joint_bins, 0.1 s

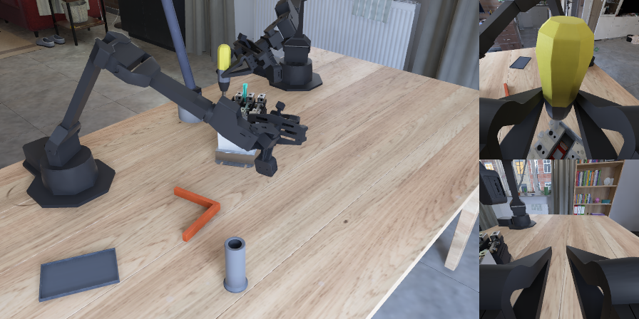R joints 30 33 87 90 66 60, 440 -37 156, -15 97 -21, 99 16 4, 18. L joints 57 25 71 61 54 101, 257 -103 250, -31 -83 -46, -93 36 -3, 30. Camera 1019 -832 664, -59 60 -54, 72 69 -1

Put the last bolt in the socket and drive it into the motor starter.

128 128 128 128 128 128 71 128 128 128 128 128 128 74
